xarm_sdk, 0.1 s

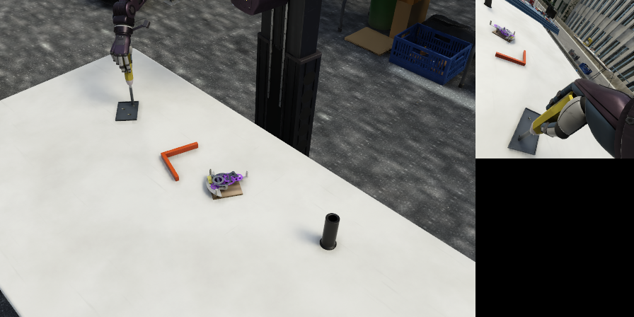R 481 -181 170, 2 12 -99, 68 73 10, 21, tips 12 13 104, 20 45 105, 4 47 105, -8 36 47, -18 35 42. Base. Camera 1091 1340 1164, -44 -61 -66, -81 58 1
arm.set_servo_cartesian([480.5, -181.0, 170.5, 174.4, -3.8, 137.2])
arm.set_gripper_position(220)
arm.move_thumb(12.2, 12.5, 104.2)
arm.move_index(19.5, 44.7, 105.4)
arm.move_middle(4.5, 47.2, 105.1)
arm.move_ring(-8.3, 36.1, 47.3)
arm.move_little(-18.1, 35.1, 42.4)
base.move(0.0, 0.0, 0.0)

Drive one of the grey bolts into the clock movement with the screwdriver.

arm.set_servo_cartesian([483.6, -170.2, 171.0, 174.4, -3.8, 137.2])
arm.set_gripper_position(61)
arm.move_thumb(12.7, 25.5, 102.2)
arm.move_index(19.2, 39.9, 104.0)
arm.move_middle(4.8, 38.8, 101.0)
arm.move_ring(-8.4, 36.1, 47.1)
arm.move_little(-17.7, 34.4, 43.2)
